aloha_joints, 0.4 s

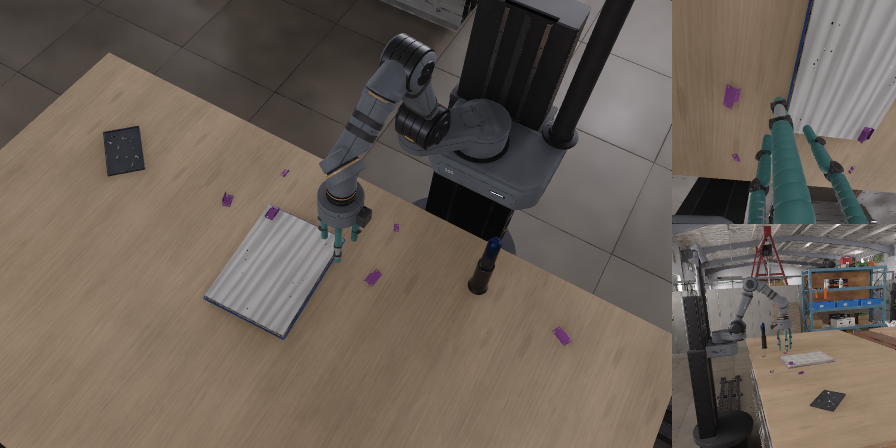R joints 45 -38 15 118 -15 55 -79, 471 -153 64, 0 0 -100, 84 -54 0, 64. Torso joints 606. Base. Camera 1207 264 1475, -46 -27 -84, -52 85 2
[0.791, -0.657, 0.262, 2.056, -0.257, 0.958, -1.385, 0.50, 0.606, 0.000, 0.000, 0.000]

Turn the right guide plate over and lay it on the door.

[0.664, -0.716, 0.273, 2.149, -0.220, 0.832, -1.120, 0.50, 0.606, 0.000, 0.000, 0.000]
